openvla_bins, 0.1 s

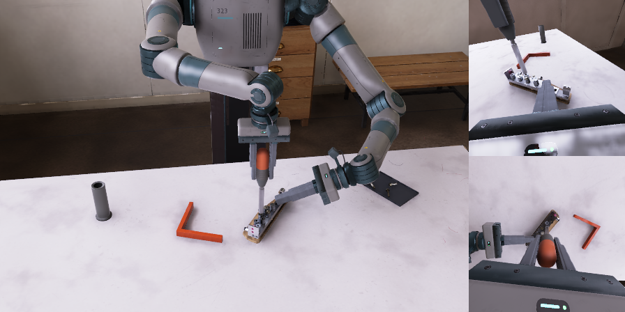R 75 48 1416, 0 80 60, -100 3 -3, 35. L 134 128 1552, -92 35 19, -4 -57 82, 0. Base. Camera 1032, -1 -82 -57

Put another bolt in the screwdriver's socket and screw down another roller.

128 129 128 128 128 128 50 128 128 128 128 128 128 0 128 128 128
